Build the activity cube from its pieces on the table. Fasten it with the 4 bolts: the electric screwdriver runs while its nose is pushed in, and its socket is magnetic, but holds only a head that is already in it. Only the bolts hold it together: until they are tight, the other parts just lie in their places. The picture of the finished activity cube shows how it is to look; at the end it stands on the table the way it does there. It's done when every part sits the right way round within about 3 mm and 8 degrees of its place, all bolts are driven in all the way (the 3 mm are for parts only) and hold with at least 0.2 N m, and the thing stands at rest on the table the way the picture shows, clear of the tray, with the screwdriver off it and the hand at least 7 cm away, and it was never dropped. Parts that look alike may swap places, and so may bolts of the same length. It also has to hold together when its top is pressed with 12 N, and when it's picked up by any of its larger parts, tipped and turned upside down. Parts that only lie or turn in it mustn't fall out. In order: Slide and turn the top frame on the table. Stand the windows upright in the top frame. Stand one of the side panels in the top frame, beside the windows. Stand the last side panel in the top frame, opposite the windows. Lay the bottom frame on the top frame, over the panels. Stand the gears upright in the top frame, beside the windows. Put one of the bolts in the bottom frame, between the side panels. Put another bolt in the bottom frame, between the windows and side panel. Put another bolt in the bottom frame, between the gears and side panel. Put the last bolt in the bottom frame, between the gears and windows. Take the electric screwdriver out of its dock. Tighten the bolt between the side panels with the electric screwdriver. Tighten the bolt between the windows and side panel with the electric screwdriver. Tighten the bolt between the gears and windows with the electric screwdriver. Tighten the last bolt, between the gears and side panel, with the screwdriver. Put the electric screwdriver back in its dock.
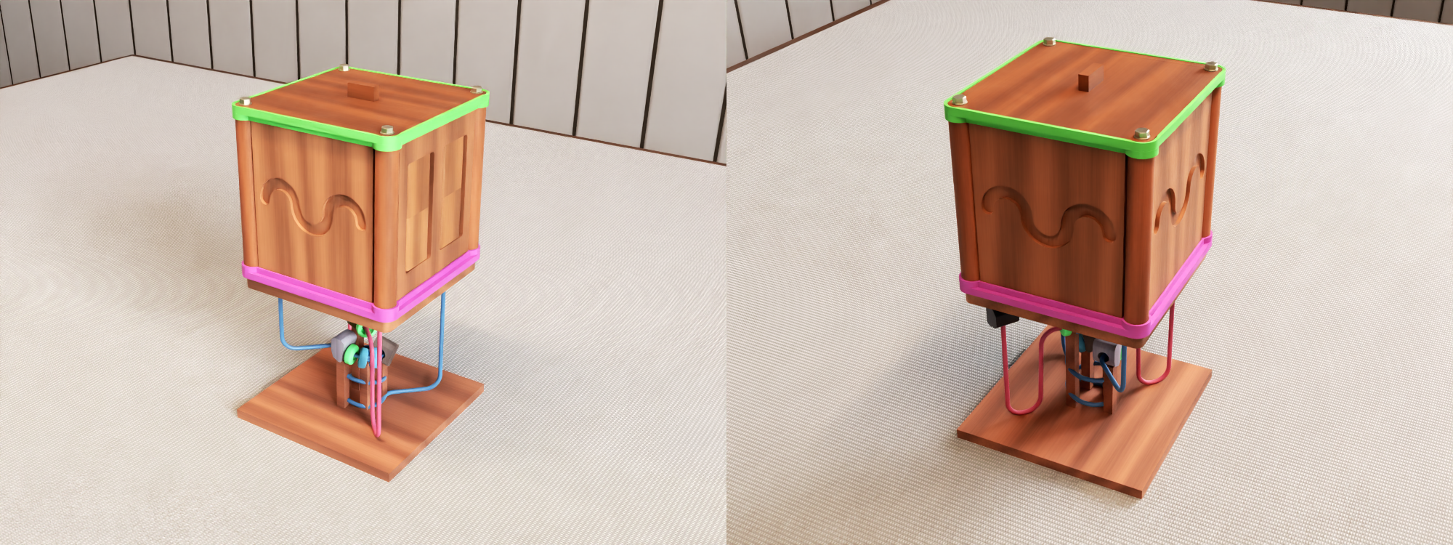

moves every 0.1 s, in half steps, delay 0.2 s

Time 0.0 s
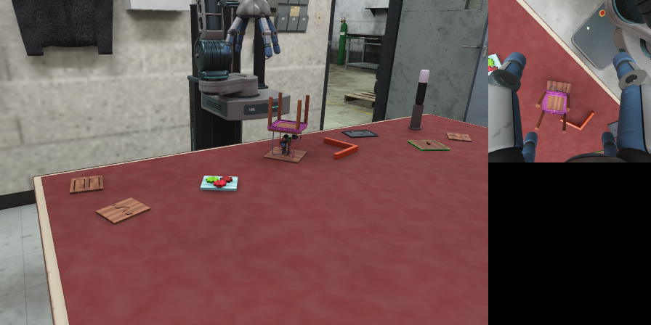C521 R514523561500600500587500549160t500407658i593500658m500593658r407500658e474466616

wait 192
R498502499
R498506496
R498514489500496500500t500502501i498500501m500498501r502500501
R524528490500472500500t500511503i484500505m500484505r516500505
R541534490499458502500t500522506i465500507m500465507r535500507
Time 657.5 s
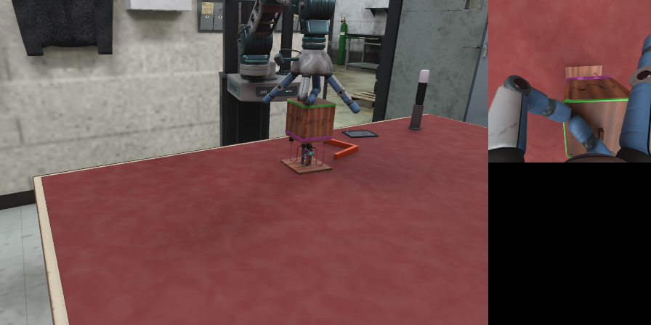C521 R551557503500600499545500589005t500488627i624500638m500512627r376500638e532477571

R499500502
hold
hold
hold
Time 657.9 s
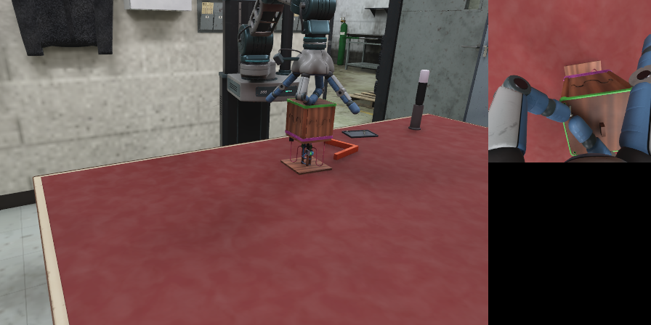C521 R552557503500600499554501584005t500488627i624500638m500512627r376500638e532477572

Rt500498500m500502500
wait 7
R500498500
R500494500
R500490500
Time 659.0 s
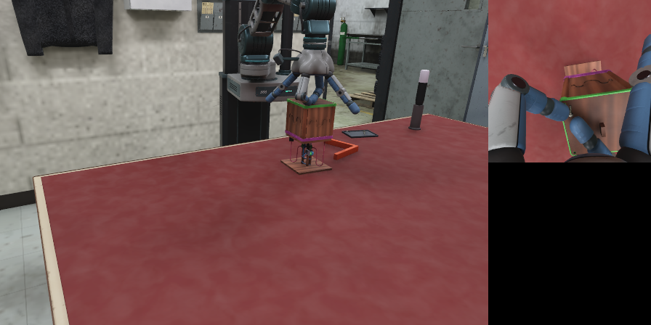C521 R552557503500600499553501585008t500486627i624500638m500514627r376500638e532477572

R500488500
R500488500
R500490500
hold
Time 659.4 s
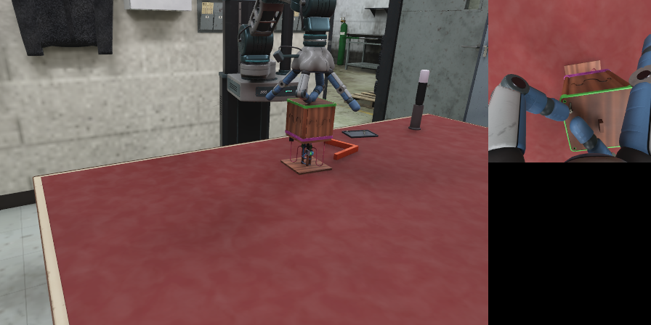C521 R552555503500600499553501585008t500486627i624500638m500514627r376500638e532476572

hold
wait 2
Re519492501
hold
hold
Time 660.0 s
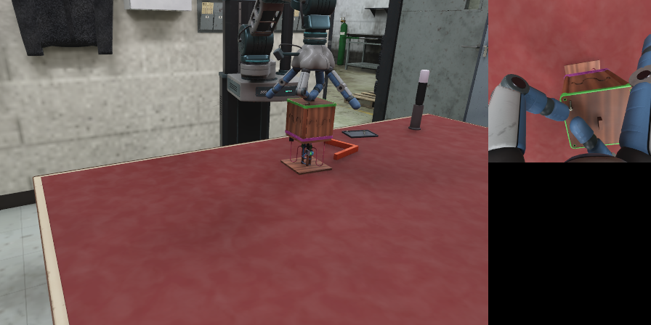C521 R552554503500600499553501585008t500486627i624500638m500514627r376500638e532476572

R499496502
R499490502
R504480501m500501500
R513466499
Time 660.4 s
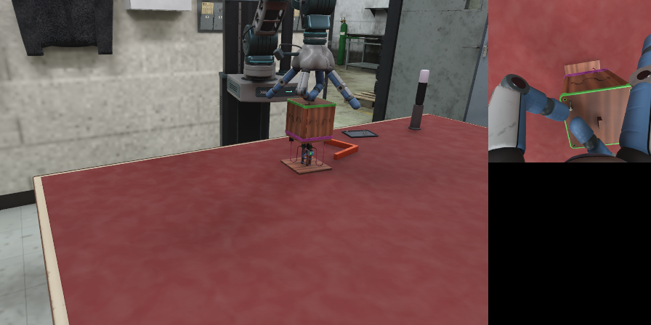C521 R552554503500600499553500585008t500486627i624500638m500514627r376500638e534475573

R520456499
R530456499
R533464499
R526476498
